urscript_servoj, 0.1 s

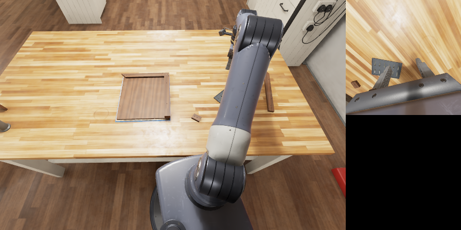R joints 29 60 44 0 75 -85, 602 -301 894, 0 0 -100, 83 -56 0, 68. Torso joints 471. Base. Camera 8 138 1481, 50 -11 -86, -22 -98 0
servoj([0.5067, 1.0523, 0.7733, -0.0062, 1.3148, -1.4893])
rq_move(98)
set_torso([0.471])
set_base([0.000, 0.000, 0.0000])

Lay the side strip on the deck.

servoj([0.5884, 1.0349, 0.8007, -0.0060, 1.3056, -1.3094])
